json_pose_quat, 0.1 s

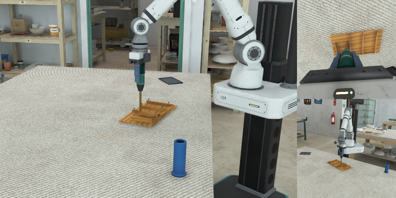R 463 -283 939, 0 0 -100, -95 -32 0, 35. Base. Camera 1557 851 1335, -68 -67 -30, -71 71 1
{"arm": {"position": [0.463, -0.283, 0.939], "rotation": [0.001, -0.814, 0.581, 0.001], "gripper": 0.035}, "base": [0.000, 0.000, 0.000]}

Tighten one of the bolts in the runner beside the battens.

{"arm": {"position": [0.462, -0.283, 0.935], "rotation": [0.001, -0.811, 0.585, 0.001], "gripper": 0.025}}
